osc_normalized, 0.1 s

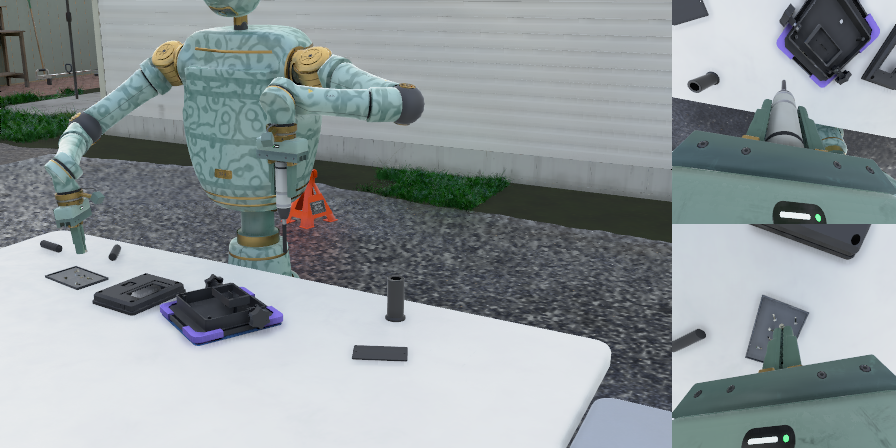R 462 -224 95, -3 12 -99, 91 42 2, 2. L 347 334 294, 0 0 -100, 0 -100 0, 34. Base. Camera 1780 1327 742, -82 -49 -29, -51 86 -1

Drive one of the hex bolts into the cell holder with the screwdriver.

[-0.038, 0.138, 0.007, 0.143, 0.046, -0.023, 1.00, 0.012, -0.107, 0.012, 0.001, -0.001, 0.026, 1.00, 0.000, 0.000, 0.000]
